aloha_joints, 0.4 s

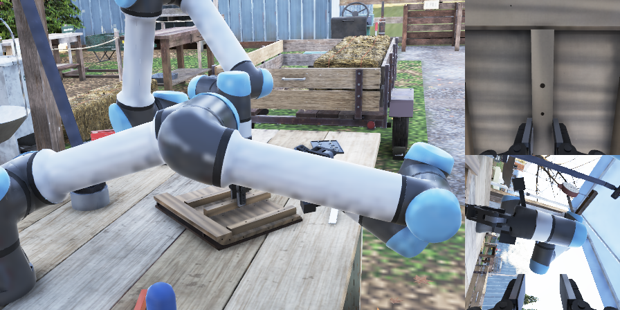R joints 6 73 30 -9 51 61, 603 -77 183, -79 54 29, 8 -38 92, 36. L joints 34 19 114 133 90 87, 421 11 58, -1 -1 -100, -80 60 0, 18. Camera 804 -1100 524, -32 90 -30, 95 32 -5
[0.596, 0.337, 1.982, 2.318, 1.563, 1.518, 0.21, 0.105, 1.268, 0.523, -0.160, 0.898, 1.061, 0.42]

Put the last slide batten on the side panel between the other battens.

[0.596, 0.355, 1.992, 2.350, 1.563, 1.518, 0.00, 0.104, 1.268, 0.523, -0.160, 0.898, 1.060, 0.42]
